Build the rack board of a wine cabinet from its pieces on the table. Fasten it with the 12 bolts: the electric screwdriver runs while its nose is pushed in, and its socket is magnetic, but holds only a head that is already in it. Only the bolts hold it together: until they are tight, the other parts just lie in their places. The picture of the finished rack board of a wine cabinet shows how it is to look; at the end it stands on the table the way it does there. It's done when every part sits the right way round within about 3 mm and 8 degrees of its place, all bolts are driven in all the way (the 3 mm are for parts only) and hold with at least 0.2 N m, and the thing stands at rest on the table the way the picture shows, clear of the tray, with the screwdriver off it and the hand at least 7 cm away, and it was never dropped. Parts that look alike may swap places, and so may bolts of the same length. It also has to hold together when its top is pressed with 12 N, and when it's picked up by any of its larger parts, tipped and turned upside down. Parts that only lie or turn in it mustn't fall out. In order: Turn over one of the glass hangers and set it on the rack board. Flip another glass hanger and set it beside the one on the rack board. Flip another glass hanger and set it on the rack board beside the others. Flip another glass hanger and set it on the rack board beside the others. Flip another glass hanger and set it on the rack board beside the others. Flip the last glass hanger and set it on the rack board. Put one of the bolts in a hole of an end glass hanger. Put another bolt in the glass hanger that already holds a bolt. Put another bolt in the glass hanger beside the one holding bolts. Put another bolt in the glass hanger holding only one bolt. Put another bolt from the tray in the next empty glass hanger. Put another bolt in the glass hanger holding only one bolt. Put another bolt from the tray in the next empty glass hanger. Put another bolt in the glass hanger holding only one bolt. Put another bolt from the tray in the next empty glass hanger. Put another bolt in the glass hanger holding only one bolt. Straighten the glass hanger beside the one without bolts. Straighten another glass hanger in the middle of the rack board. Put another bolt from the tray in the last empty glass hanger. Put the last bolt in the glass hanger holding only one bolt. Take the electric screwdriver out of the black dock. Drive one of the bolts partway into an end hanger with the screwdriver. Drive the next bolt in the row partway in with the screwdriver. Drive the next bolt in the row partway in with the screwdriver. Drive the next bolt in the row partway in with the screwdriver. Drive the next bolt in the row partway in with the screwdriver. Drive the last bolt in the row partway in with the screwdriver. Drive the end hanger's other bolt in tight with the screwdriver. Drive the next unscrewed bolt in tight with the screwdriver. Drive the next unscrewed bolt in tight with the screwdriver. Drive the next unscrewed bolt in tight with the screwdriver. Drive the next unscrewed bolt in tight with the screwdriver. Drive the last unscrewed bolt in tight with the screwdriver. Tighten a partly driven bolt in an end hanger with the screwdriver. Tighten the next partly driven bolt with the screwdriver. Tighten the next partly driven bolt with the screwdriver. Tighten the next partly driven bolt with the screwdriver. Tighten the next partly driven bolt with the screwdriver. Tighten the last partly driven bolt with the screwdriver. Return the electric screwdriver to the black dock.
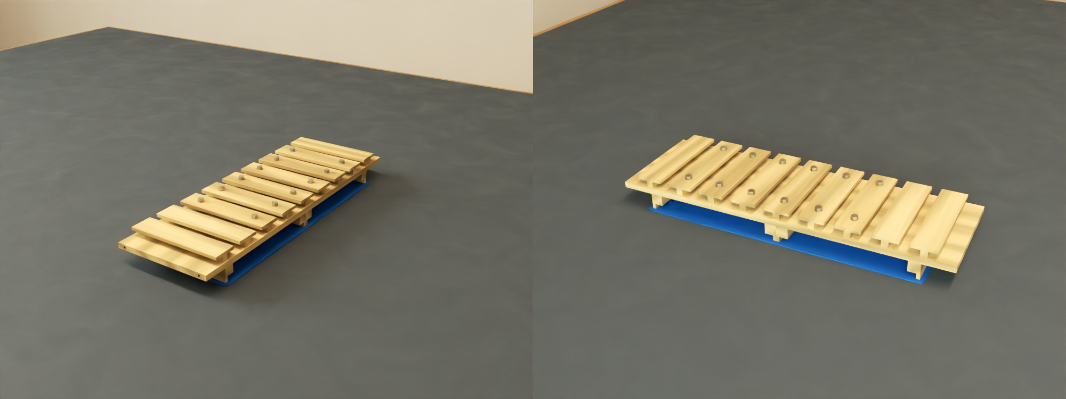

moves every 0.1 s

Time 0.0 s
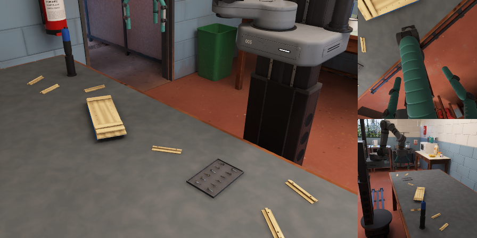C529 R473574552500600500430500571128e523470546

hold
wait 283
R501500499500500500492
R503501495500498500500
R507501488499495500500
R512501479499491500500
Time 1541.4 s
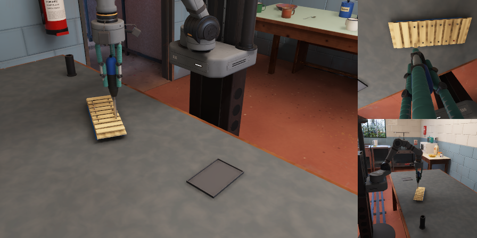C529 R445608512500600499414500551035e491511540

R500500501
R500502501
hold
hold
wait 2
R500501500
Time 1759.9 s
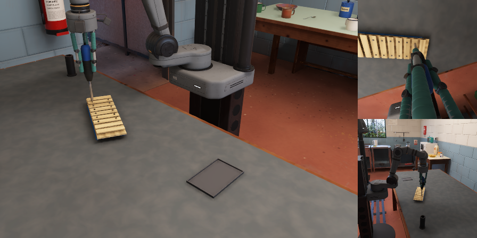C529 R416608544500600500407500538035e468528571

R500500501
hold
hold
hold
hold
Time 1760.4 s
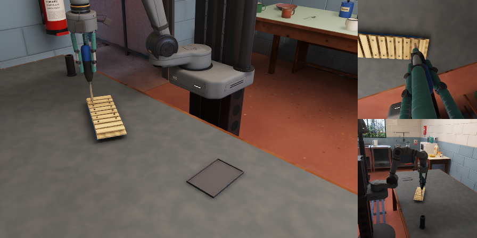C529 R416608544500600500407500538035e468527571

hold
hold
hold
R501500500e500504500
hold
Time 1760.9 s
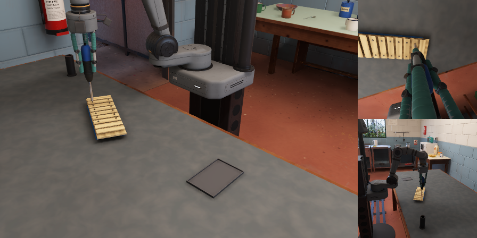C529 R416608544500600500407500538035e468528571

hold
R500500500
hold
hold
hold
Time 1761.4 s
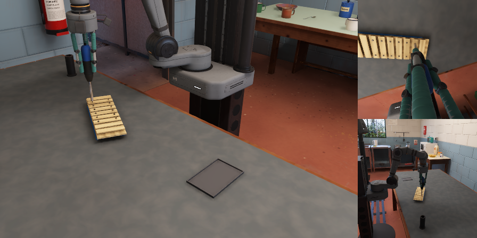C529 R416608544500600500407500538035e468528571

hold
hold
hold
hold
hold
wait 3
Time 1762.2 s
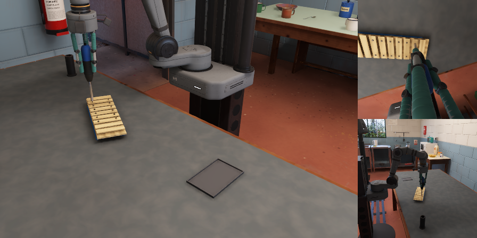C529 R416608544500600500407500538035e468528571

hold
hold
hold
hold
hold
hold
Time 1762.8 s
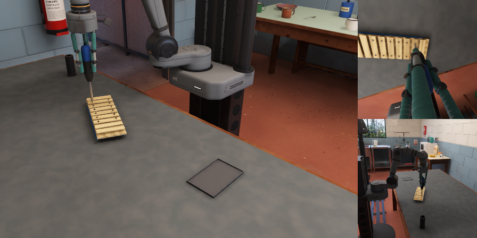C529 R416608544500600500407500538035e468528571

hold
hold
hold
hold
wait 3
R501499499
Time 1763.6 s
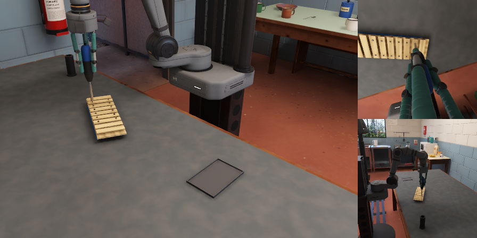C529 R416608544500600500407500538035e468528571

hold
hold
hold
hold
hold
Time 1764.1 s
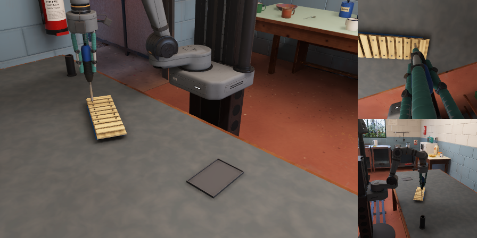C529 R416608544500600500407500538035e469528571

hold
hold
hold
hold
hold
hold
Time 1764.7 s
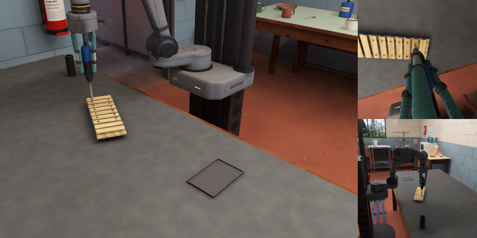C529 R416608544500600500407500538035e469528571

hold
hold
hold
hold
hold
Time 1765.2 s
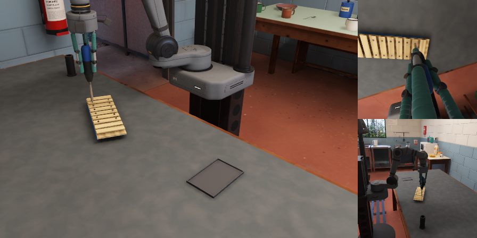C529 R416608544500600500407500538035e469528571

hold
hold
hold
hold
hold
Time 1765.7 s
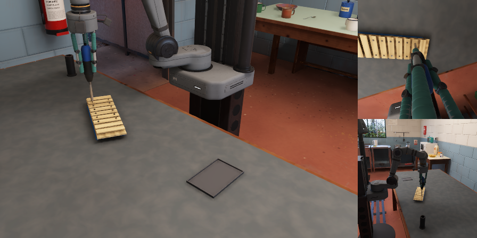C529 R416608544500600500407500538035e469528571

hold
hold
hold
hold
hold
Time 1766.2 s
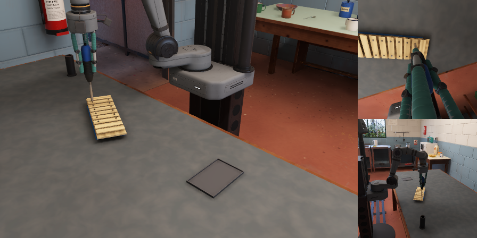C529 R416608544500600500407500538035e469528571

hold
hold
hold
hold
hold
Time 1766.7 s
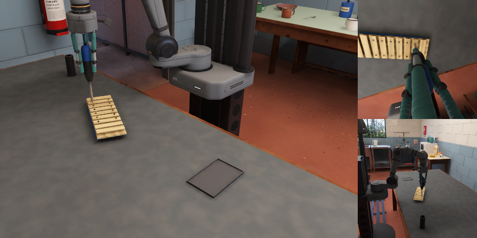C529 R416608544500600500407500538035e469528571

hold
hold
hold
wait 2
R500498500
hold
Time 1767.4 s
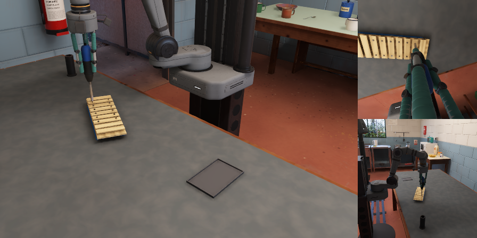C529 R416608544500600500407500538035e468528571

hold
R500499500
hold
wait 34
R500499500
R499499500
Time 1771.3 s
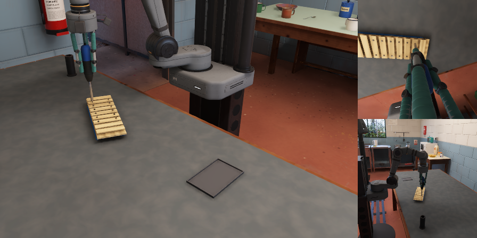C529 R416608544500600500407500538035e468528571

hold
hold
hold
hold
hold
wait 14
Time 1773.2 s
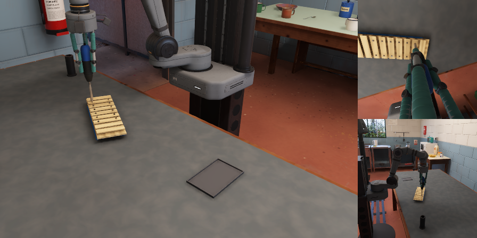C529 R416608544500600500407500538035e468528571

hold
hold
hold
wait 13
R500500500
hold
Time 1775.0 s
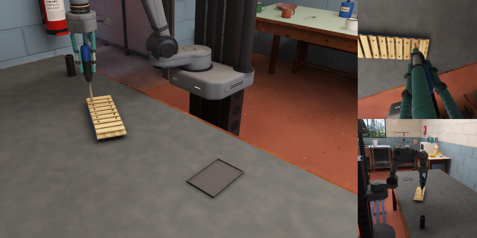C529 R416608544500600500407500538035e468528571

R500500500
hold
hold
hold
hold
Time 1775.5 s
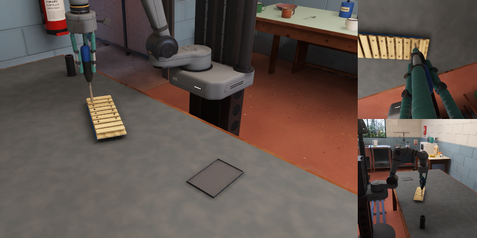C529 R416609544500600500407500538035e468529571

hold
hold
hold
R500500500
hold
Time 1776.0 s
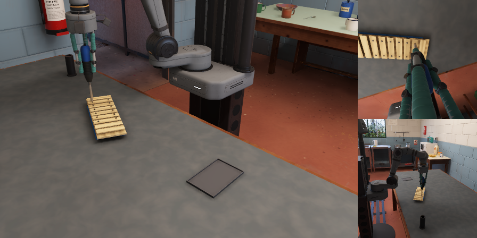C529 R416609544500600500407500538035e468529571

hold
R500500500
hold
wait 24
R500502500e500505500
R500505500
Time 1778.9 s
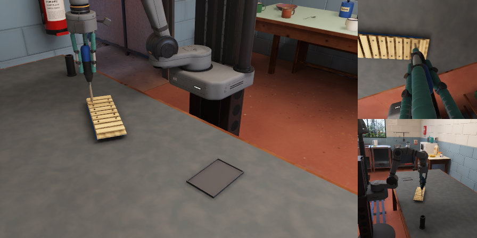C529 R416609544500600500407500538035e468529571

R500506500e500507500
hold
hold
hold
hold
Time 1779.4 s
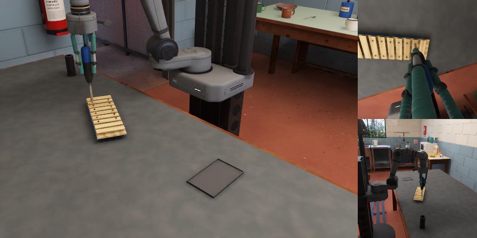C529 R416610544500600500407500538035e468531571

hold
hold
hold
hold
hold
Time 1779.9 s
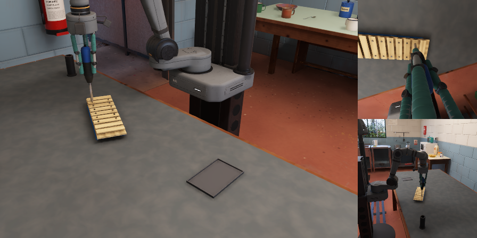C529 R416610544500600500407500538035e468531571

hold
hold
hold
hold
hold
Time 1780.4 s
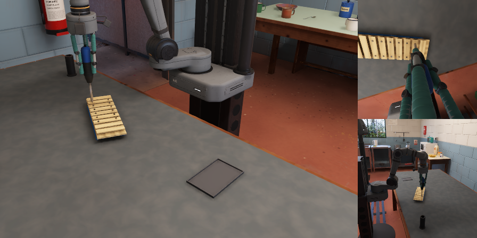C529 R416610544500600500407500538035e468531571

hold
hold
hold
hold
hold
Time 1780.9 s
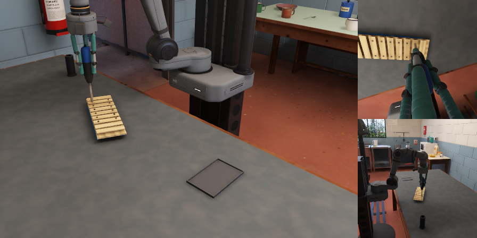C529 R416610544500600500407500538035e468531571

hold
hold
hold
hold
hold
